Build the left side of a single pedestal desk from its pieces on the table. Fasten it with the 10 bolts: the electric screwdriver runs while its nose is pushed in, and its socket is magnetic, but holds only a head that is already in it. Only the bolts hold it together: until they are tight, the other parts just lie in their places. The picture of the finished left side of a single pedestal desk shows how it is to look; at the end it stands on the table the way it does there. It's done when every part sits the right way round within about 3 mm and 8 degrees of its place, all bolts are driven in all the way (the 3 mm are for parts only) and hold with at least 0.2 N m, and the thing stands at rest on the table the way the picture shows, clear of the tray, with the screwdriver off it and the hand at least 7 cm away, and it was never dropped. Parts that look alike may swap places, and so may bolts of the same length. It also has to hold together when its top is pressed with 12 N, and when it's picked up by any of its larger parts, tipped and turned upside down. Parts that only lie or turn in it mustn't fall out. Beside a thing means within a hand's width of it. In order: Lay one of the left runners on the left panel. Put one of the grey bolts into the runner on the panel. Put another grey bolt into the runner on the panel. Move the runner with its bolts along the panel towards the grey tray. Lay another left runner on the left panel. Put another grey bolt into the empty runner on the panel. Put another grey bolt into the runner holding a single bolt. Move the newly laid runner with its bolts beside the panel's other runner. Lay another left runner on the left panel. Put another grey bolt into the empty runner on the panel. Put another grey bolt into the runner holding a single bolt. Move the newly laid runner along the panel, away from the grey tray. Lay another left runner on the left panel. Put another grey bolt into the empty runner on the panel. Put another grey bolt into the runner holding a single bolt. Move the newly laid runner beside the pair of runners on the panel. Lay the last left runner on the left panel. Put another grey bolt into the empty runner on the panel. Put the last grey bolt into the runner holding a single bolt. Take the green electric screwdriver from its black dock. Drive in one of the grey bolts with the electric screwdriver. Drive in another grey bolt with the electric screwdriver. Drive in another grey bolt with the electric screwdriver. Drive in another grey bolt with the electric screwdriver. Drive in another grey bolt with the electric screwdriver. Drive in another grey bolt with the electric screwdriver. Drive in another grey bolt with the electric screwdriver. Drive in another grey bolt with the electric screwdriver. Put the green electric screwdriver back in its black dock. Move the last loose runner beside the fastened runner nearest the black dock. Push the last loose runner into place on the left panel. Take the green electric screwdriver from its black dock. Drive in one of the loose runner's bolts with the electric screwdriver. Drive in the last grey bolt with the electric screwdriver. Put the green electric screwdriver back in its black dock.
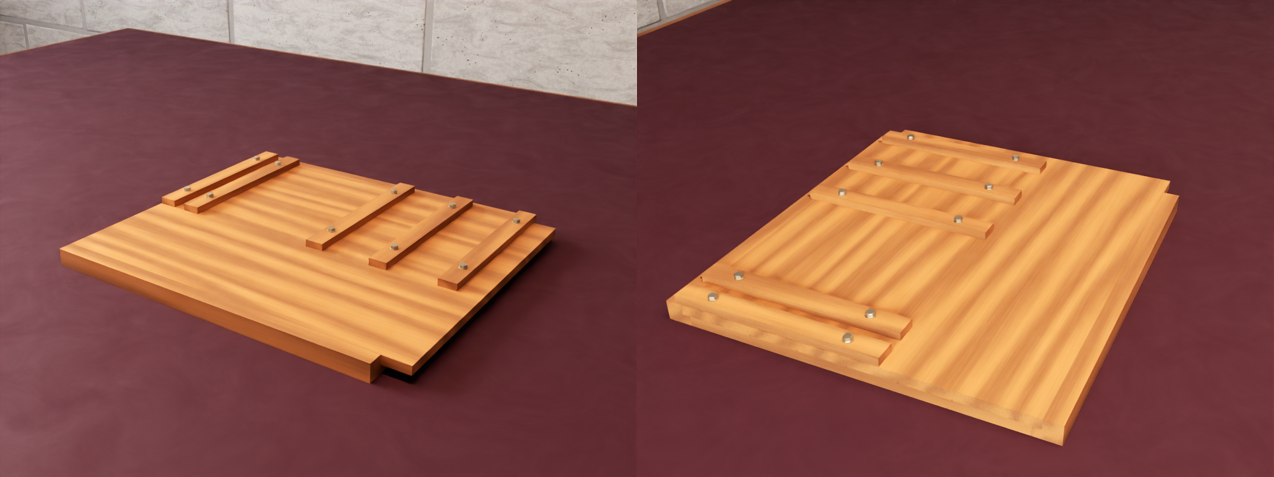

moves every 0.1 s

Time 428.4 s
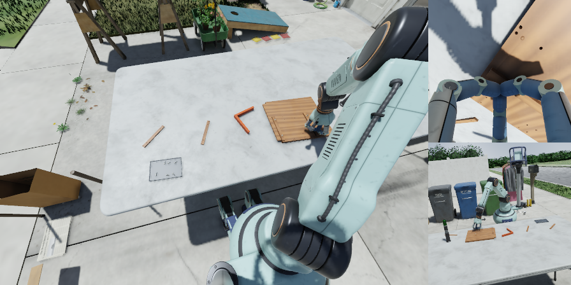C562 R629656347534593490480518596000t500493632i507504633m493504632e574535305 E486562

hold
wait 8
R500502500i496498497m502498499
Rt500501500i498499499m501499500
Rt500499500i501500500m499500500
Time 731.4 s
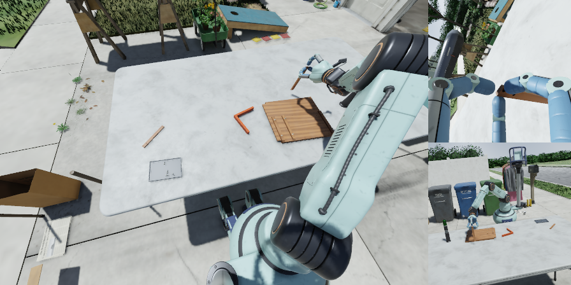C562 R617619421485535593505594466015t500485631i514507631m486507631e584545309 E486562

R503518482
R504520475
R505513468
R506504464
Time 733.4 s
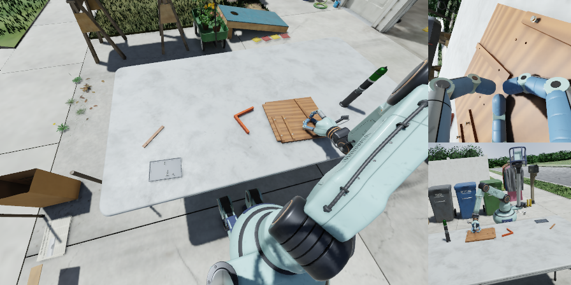C562 R626656367486547587507588453012t500486632i513506632m488506632e601548300 E486562

hold
Ri500502501
Rm500501501
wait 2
Rm500501500
Rt500498501i502503501m498502500
Rt500496501i504505501m495504500
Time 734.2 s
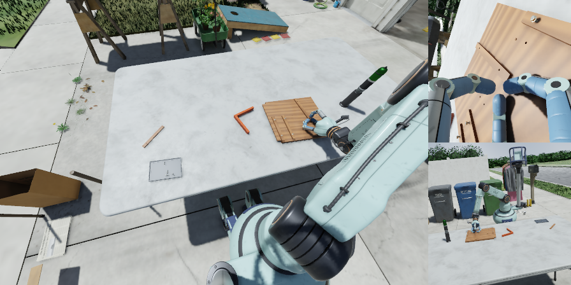C562 R626656367486548587507588453014t500485633i513507633m487507632e601548300 E486562

Rt500496500i505505500
Ri505505500m495504500
R500502500t500498500i505505501m496504501
Rt500495500i508507501m492506501
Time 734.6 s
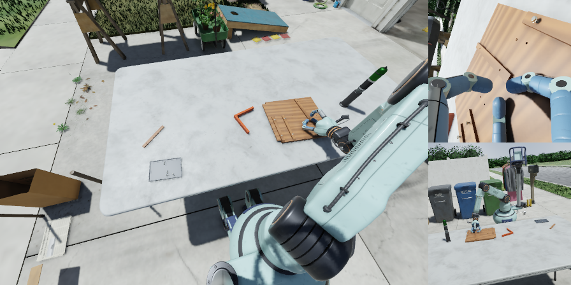C562 R626656367486548587507588453022t500481633i516509631m483509632e601547300 E486562

Ri508508501m492506501
Ri508508502m493506501
Rm495506501
R500501499m496506502
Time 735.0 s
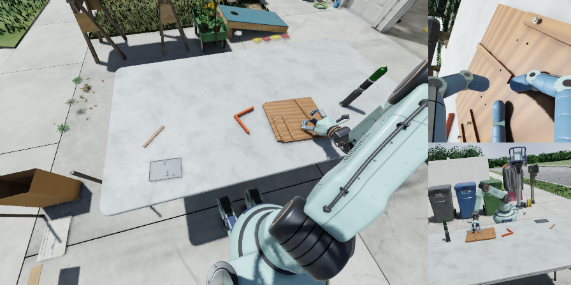C562 R626655367486548587507588453032t500477633i521511631m478511631e601547300 E486562

R500498497i504507503m497505502
R501492496499498497500m499504502
R502486495498496493500t500498500i503505502m499503501
R502484499495491485500i499499500m501499500
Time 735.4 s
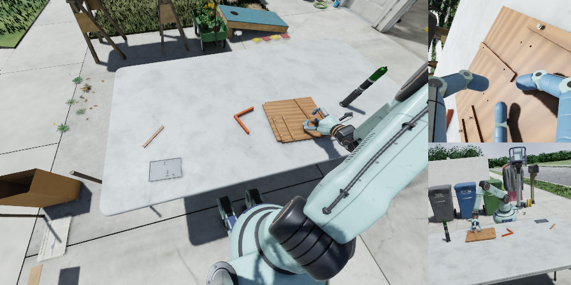C562 R626651365486551585516586451040t500476633i525518634m476516633e599543297 E486562

R501487504492486476500t500499500i497496499m502497499
R501490508490481472500i497495498
R501490509488478471500t500498500i499498499m500499500
R501491508488477472500
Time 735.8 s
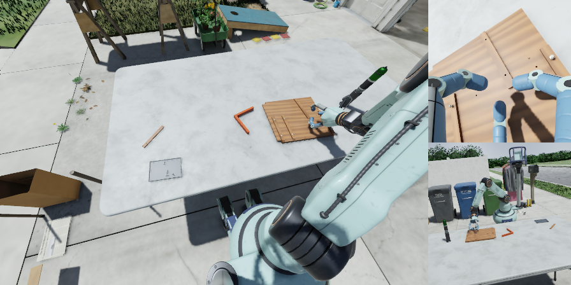C562 R627647368488569571563561452037t500474633i523514633m477514633e591535296 E486562

R500491508488476473500i501500500
R500491509487474474500
R501491509487472476500t500498500i502501500m498501500
R501491508487471479500
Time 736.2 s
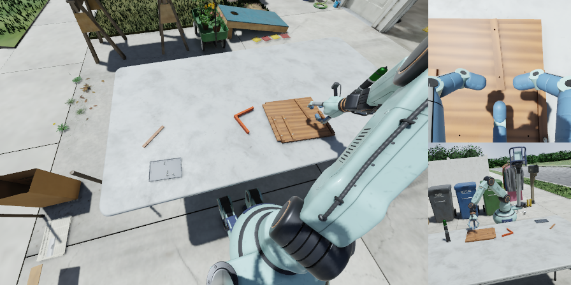C562 R627644371491585553595523479040t500472633i524514633m476514633e585532296 E486562

R500491508487470480500
R500492508487470482500
R500493509486468484500t500498500i502501500m499501500
R501493508485466485500m498501500
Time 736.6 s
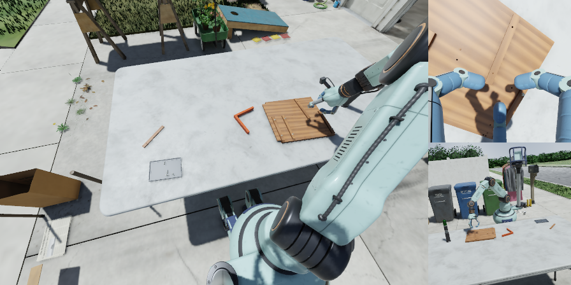C562 R628640375494595531597498524043t500470633i526515633m474515633e582534300 E486562

R501493508485466487500t500498500
R501492508485466490500
R501492508485466492500
R501494507487471494500
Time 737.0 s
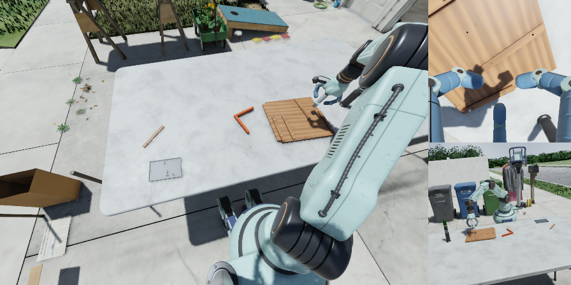C562 R628637378499600508571496570046t500469633i526515633m473516633e582541306 E486562

R501495506490478497500
R500497503494487499500
hold
R500501500
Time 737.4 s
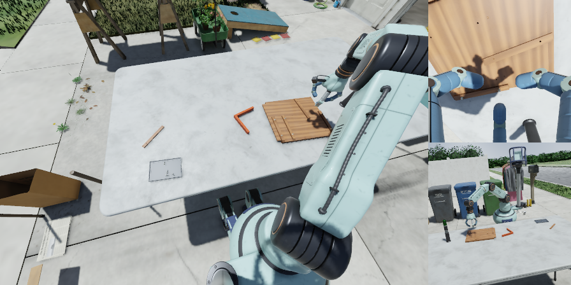C562 R629636378500600500559500581046t500469633i526515633m473516633e583545310 E486562

hold
hold
hold
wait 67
R497500499500499500500
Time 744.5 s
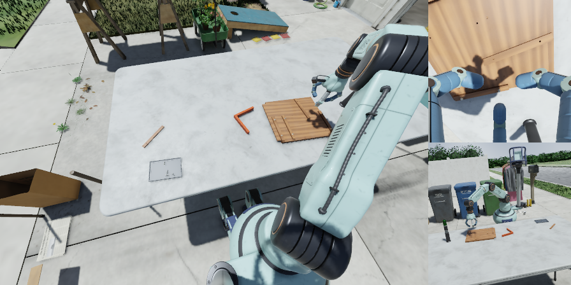C562 R629636378500600500559500581046t500469633i526515633m473516633e583546310 E486562

R491501497500498500500
R482502493500497500500i498499499m502498499
R473503489500496500500t500503499i494496497m506496497
R464504486500494500500t500506498i490494495m510494495
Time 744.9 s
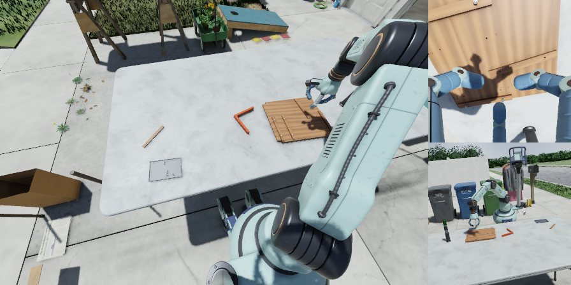C562 R619637375500600500554500584039t500471632i523513631m477513631e578540308 E486562

R457504483500493500500t500508496i489494494m511494494
R452504482500493500500t500501501i502502502m498501502
R451504482500492500500
R450505481499492500500m494504504
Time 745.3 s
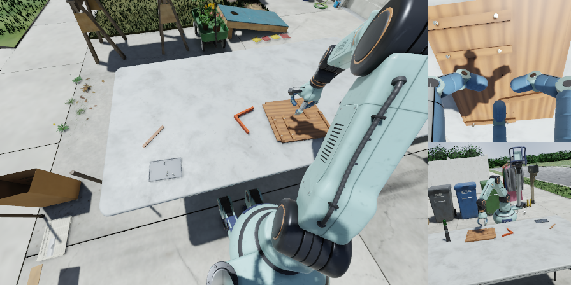C562 R598639367501600501544499590035t500474632i521513631m478512632e567530302 E486562

R451505481499492501500i503501502
R451505481500492501500t500502500i498498500m502499500
R451504481500492501500t500502500i499499500m501499500
R451504481499492500500t500501500
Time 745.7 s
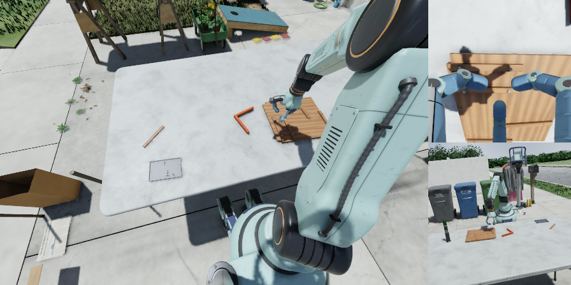C562 R577641359500600501533499594034t500475632i522512632m478512632e557523296 E486562

R452505481499492500500
R451506481499492501500t500501500i498499500m502499500
R451506481500492501500t500504498i495497497m505497497
R452505481500492501500t500507496i491495495m509495495
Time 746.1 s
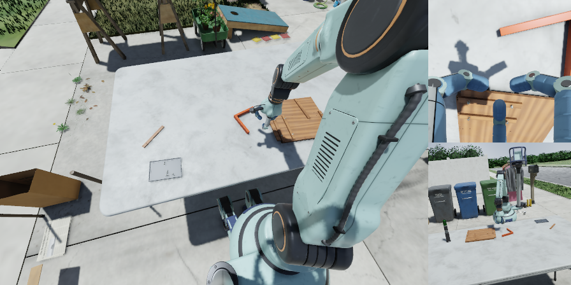C562 R555643350501600501521499598028t500477631i518511631m481511631e548519291 E486562

R452505481500493501500t500507497i491495495m509495495
R452505482500493501500t500506498i493496497m507496497
R452506482499492501500i495497499m505497499
R452506481499492501500t500496503i507504505m493504505
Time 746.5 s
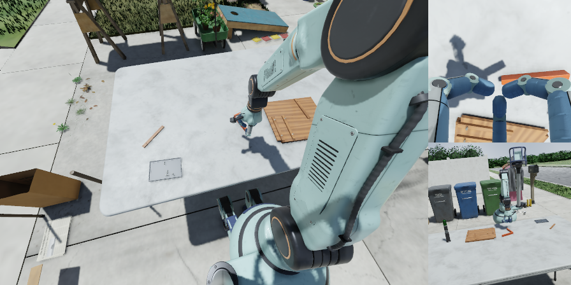C562 R533646342500600500509500600011t500484629i510506627m489506627e541517287 E486562

R451506481500492501500t500494504
R451504482500492501500t500497503i506503504m495503504
R450504481499492500500m499501502
R451504481499492501500
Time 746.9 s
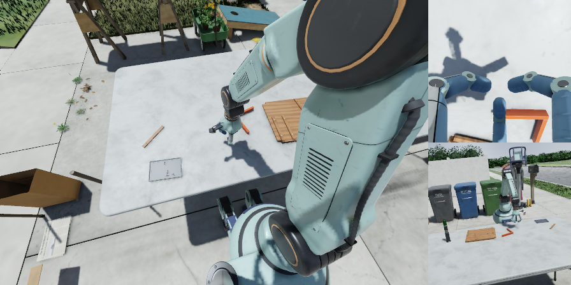C562 R512648333501600500497500600024t500480633i518510632m483510633e534517285 E486562

R452504482500492501500
R451505482500492501500t500502499i499500499m502499499
R450505481500492501500t500505498i495498498m505497497
R451505481499492501500t500507497i492495496m508495495
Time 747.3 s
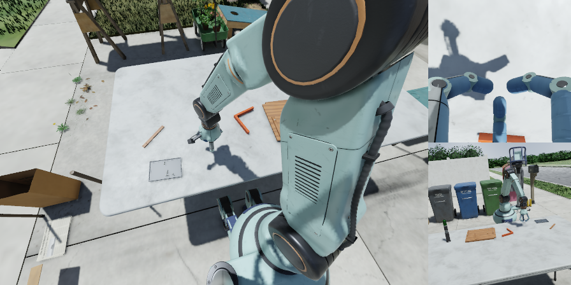C562 R490650325501600500484500599017t500483631i515509631m486508631e525518284 E486562

R452505481499492501500t500507496i491495494m509495494
R452505481500492501500t500506497i492495495m508495495
R451505481500493501500t500505499m505497498
R451505481500492501500t500495504i506503506m494504506
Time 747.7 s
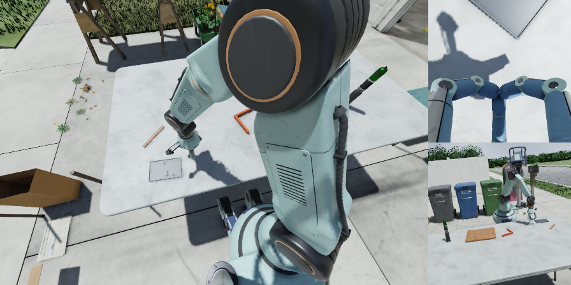C562 R468652317500600501473500596002t500490628i508504627m493503627e515522284 E486562

R451504481499492501500i506504506
R454504482499492501500t500495503i504503504
R455506482500492501500i501501502m498501502
R460506484500494501500t500501501
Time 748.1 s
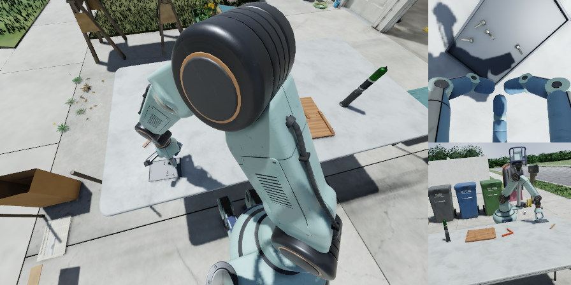C562 R448654308500600500461500592014t500484632i513507633m487508633e503528282 E486562

R467506487500495501500
R478505492500496500500
R488504496
R494503498500499501500
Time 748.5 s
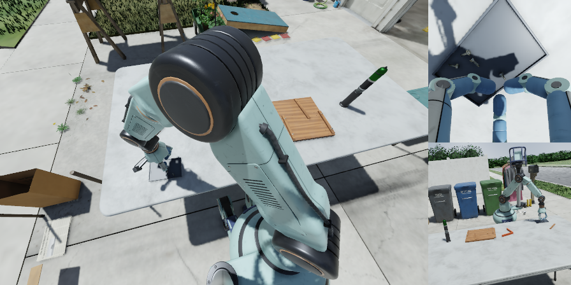C562 R439656305501600500457500590013t500486633i513507633m487508633e496532281 E486562

hold
hold
hold
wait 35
R500501500500501500500
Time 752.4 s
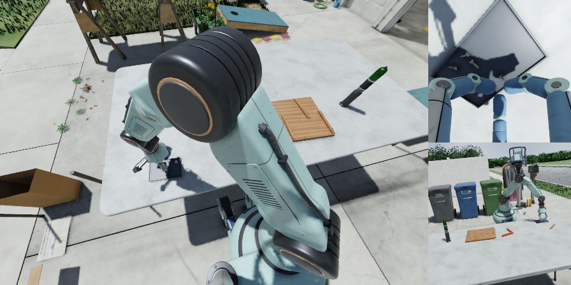C562 R439657305500600500457500590013t500486633i513507633m487508633e496532281 E486562

R499505499500503500500
R497509498499505500500
R497513498499505500500
R498514498500504500500
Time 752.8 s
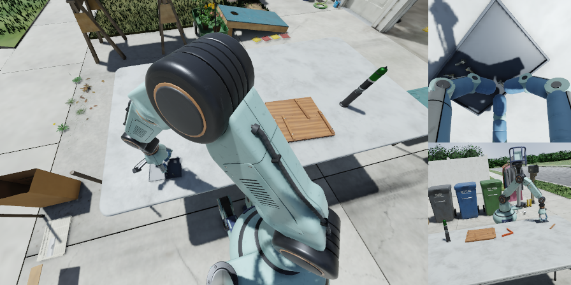C562 R438660304500600499462501593013t500486633i513507633m487508633e494535282 E486562

R498511499
R499507500
hold
hold
